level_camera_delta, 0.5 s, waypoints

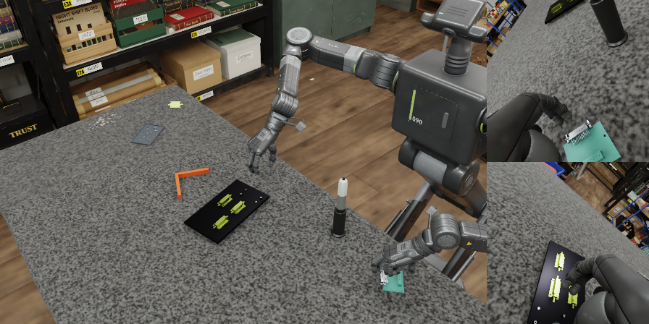R 15 982 1230, 0 100 0, -80 0 -60, 44, tips 15 17 124, 24 76 125, 6 76 125, -10 40 66, -22 39 59. L 376 1106 878, 3 100 0, 98 -3 -21, 74, tips 15 -2 125, 24 -91 126, 6 -91 125, -10 -41 66, -21 -39 60. Base. Camera 1155, -3 61 79, 100 5 0

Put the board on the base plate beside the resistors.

R500501500500500500501t501500500i500500500m500499500r500500500l500500499 L502534502500501500500t500500500i500500500m500500500r500501499l500500499 B500500500
